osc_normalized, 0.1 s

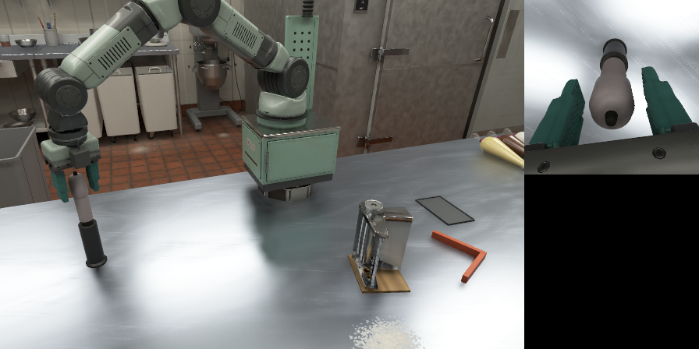R 197 -598 201, -12 -7 -99, -48 88 0, 56. Camera 975 -466 579, -84 32 -44, 35 94 1

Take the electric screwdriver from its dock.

[-0.003, 0.000, -0.015, 0.000, 0.000, 0.000, -0.20]
